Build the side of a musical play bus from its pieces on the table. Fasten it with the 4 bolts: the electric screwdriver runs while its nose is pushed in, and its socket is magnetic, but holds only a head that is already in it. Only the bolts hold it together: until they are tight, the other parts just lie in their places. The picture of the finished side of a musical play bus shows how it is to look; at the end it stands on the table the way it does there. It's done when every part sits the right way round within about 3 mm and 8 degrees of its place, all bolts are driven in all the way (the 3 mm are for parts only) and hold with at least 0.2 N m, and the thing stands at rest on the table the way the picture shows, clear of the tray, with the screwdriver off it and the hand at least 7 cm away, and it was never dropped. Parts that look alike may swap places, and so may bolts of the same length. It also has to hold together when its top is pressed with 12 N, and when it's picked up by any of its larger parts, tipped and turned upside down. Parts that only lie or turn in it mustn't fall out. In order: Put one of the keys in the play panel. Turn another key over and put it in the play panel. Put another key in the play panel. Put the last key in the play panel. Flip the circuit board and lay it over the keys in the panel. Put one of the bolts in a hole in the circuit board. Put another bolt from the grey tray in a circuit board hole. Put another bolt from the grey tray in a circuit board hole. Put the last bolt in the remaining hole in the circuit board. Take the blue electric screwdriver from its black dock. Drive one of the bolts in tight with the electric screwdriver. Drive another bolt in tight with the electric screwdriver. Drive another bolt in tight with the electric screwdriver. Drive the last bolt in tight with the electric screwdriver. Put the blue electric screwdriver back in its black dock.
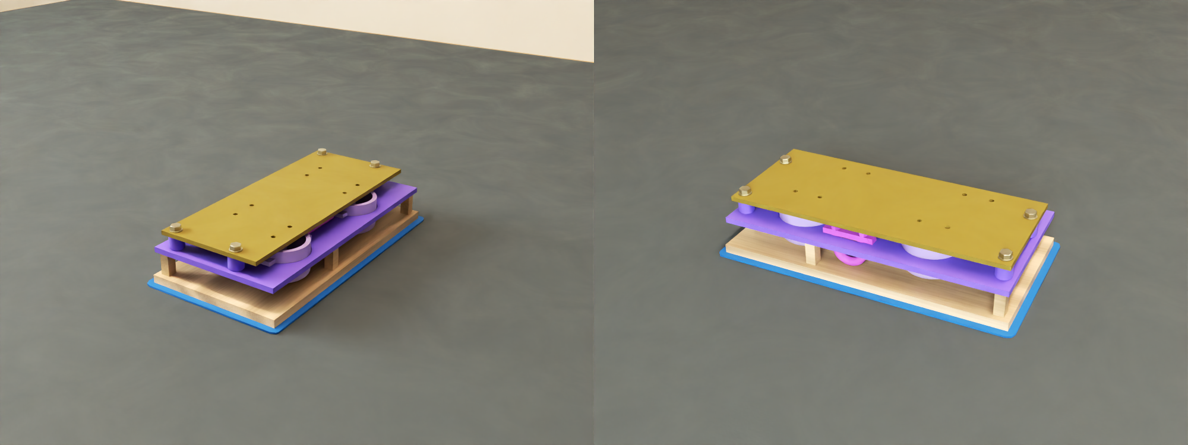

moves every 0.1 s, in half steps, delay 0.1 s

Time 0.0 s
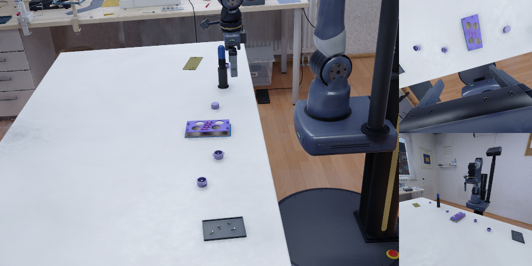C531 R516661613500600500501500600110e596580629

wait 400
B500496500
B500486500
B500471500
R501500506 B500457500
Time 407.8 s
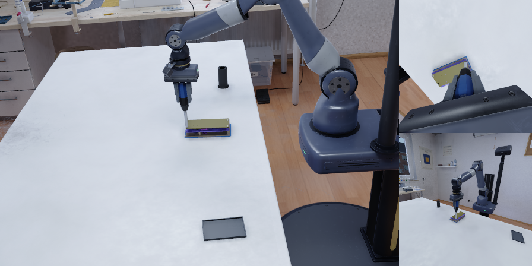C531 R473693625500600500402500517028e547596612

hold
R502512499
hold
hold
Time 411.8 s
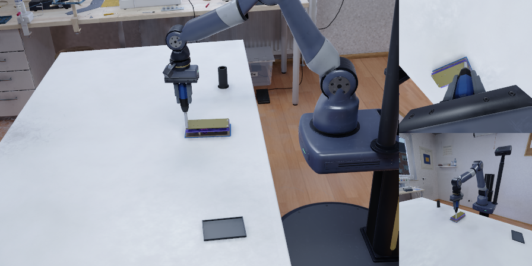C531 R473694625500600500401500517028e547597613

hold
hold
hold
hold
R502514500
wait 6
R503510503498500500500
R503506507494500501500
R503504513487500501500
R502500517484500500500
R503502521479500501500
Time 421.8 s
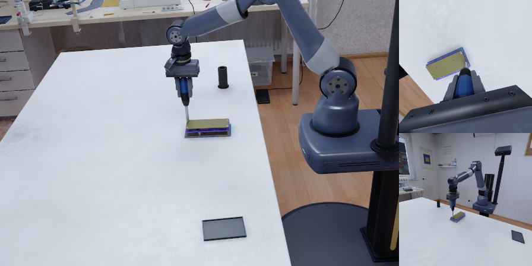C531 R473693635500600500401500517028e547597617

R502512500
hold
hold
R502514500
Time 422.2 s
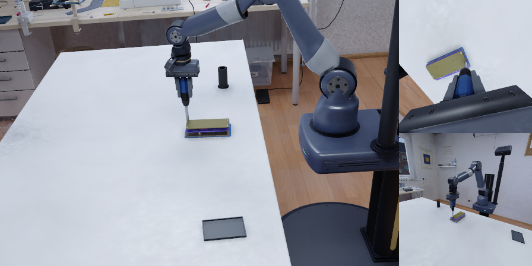C531 R473694635500600500401500517028e547597617

hold
hold
R502512500
hold
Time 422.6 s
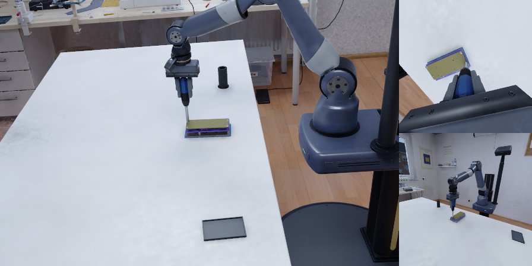C531 R473694635500600500401500517028e547597617

hold
R502512500
hold
hold
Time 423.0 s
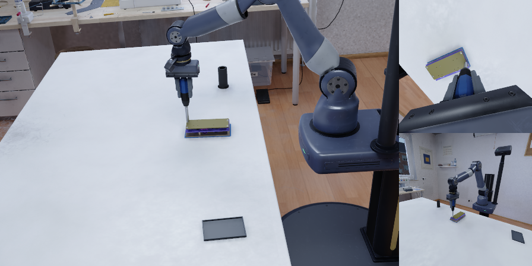C531 R473694635500600500401500517028e547597617

R502514500
hold
hold
R502512500
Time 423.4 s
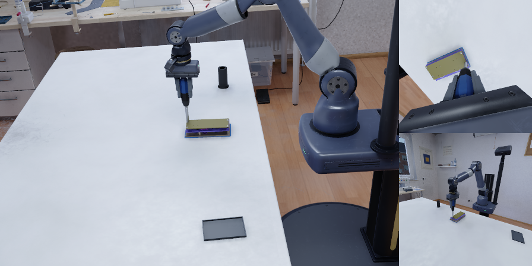C531 R473694635500600500401500517028e547597617

hold
hold
R502512500
hold
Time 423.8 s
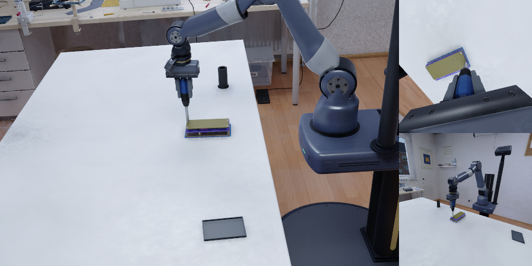C531 R473694635500600500401500517028e547597617

R502514500
hold
hold
hold
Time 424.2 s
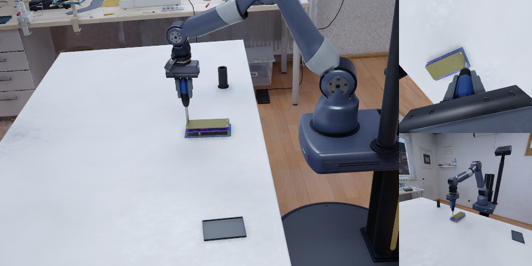C531 R473694635500600500401500517028e547598617

hold
hold
hold
hold
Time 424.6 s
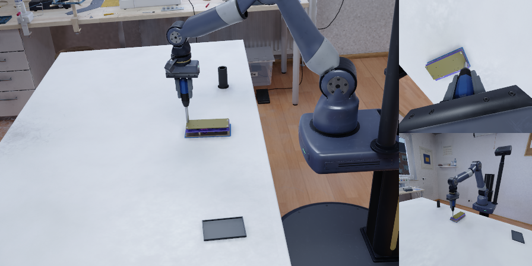C531 R473694635500600500401500516028e547598617

hold
hold
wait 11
R504512501500500500500
R505508503497500503500
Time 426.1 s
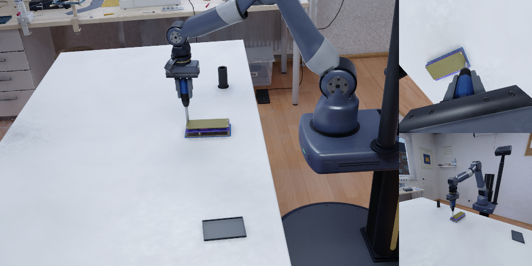C531 R473694635500600500401500517028e547598617

R508506508493500504500
R509502513488500507500
R513502515483500510500
R516502520481500512500
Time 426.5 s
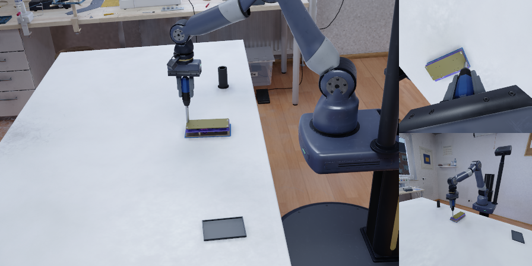C531 R474694637496600495401497517028e549596619

R516506520478502513500
R516508520478500513500
R516510520480500514500
R514512518480500514500
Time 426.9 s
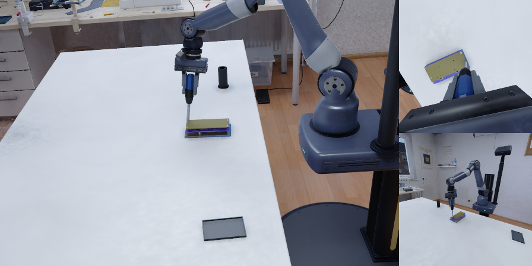C531 R477694641485596478402489518028e553595624

R514510518481500512500
R513506515483500510500
R514500520486500509500
R514488528492498506500
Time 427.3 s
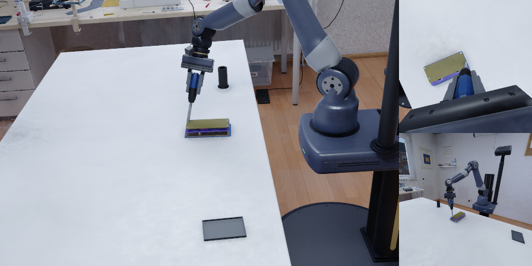C531 R480696645475590464404481521028e555596630

R518474545
R523464559504500499500
R531462577509500496500
R535462586514500493500
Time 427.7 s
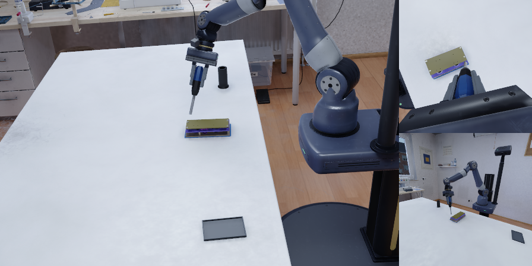C531 R484691654473588462404480521028e558595634

R539464596514500491500
R538468598516502492500
R538472599517502490500
R537472597517504488500
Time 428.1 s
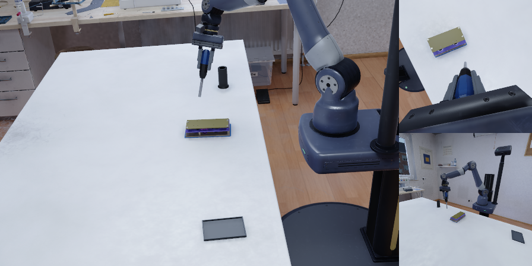C531 R492684675478593471403484519028e562596638

R536474599517506488500
R535478603517506488500
R536482601516508485500
R536484601516510485500
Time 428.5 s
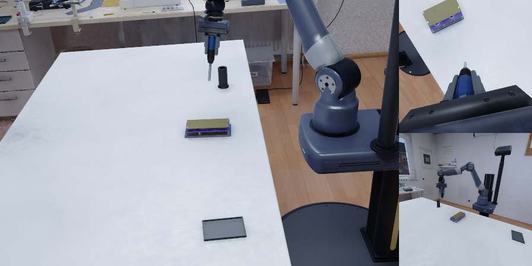C531 R500679696487598484403490521028e562599645

R535488595518510486500
R533494584515510487500
R524496563511508490500
R518498543508506494500
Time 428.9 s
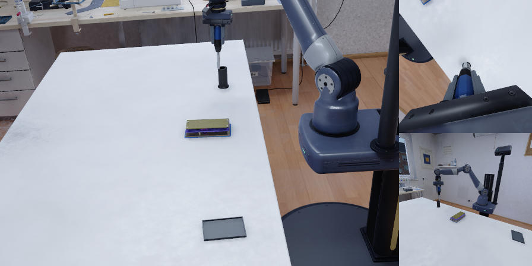C531 R507676715496600495404498526028e560605653

R511498523505504495500
hold
hold
R500496498
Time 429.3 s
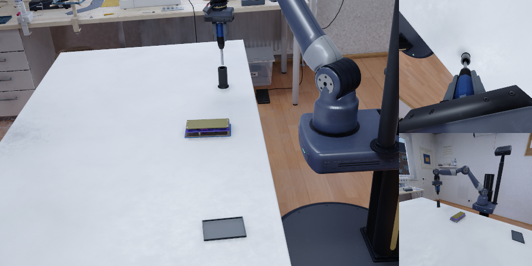C531 R510676723501600499405501530028e560608656

hold
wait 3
R502500499
R502506499
R500514498
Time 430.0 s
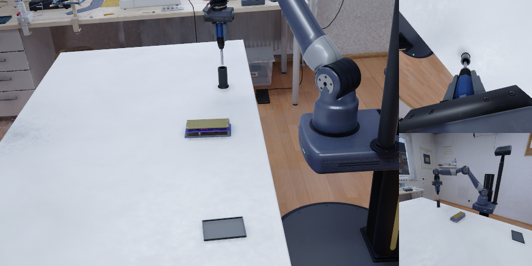C531 R510677723501600499405501530028e560608656

R500524500
R500534500
R502544499
R503552497
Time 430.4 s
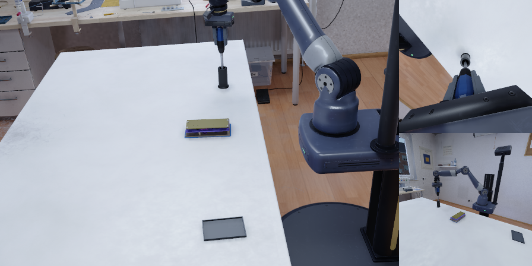C531 R510682724501600499405501530028e559609657

R503552497
R501546496
R501534496
R501522496
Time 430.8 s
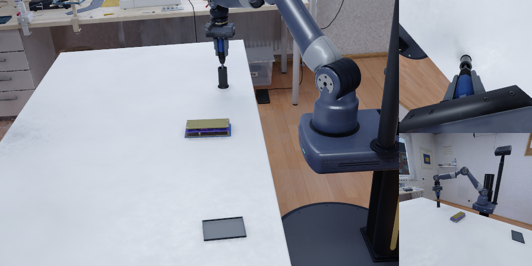C531 R510694723501600499405501530028e558611658

R502510499
hold
hold
hold
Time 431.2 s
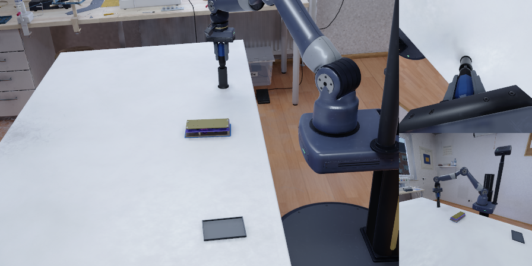C531 R510697723501600499405501530028e558611659

hold
R500496498
R500500498
R500506498
R500510498
R500510500
R500510500
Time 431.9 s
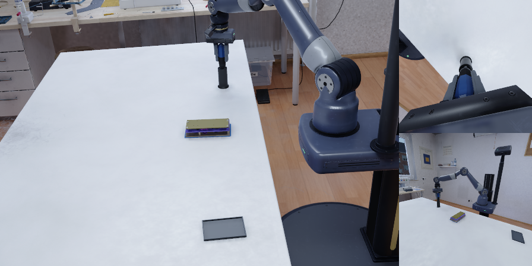C531 R510699723501600499405501530028e557612659

R500510498
R500508498
hold
hold
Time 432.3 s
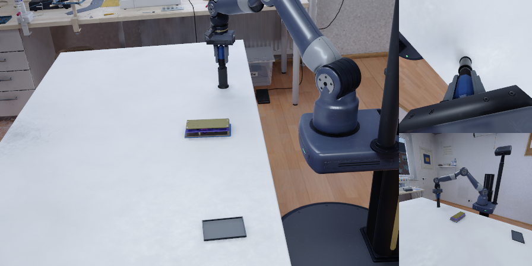C531 R510700723501600500405501530028e557613660

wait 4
R500510498500500500518
hold
hold
R502498499
